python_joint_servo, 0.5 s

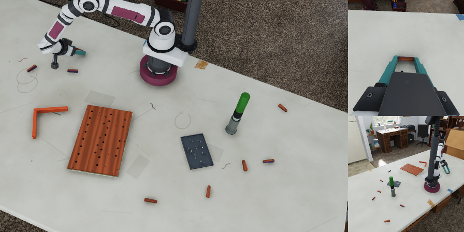R joints 60 62 84 -61 82 128, 59 -377 14, -71 8 -70, 11 99 0, 46. Camera 1062 356 1255, -56 -13 -82, -37 92 11
arm.servo_j([1.043, 1.087, 1.472, -1.063, 1.431, 2.240])
arm.gripper.move(0.046)

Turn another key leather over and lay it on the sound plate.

arm.servo_j([1.019, 0.992, 1.523, -1.058, 1.472, 2.107])
arm.gripper.move(0.036)
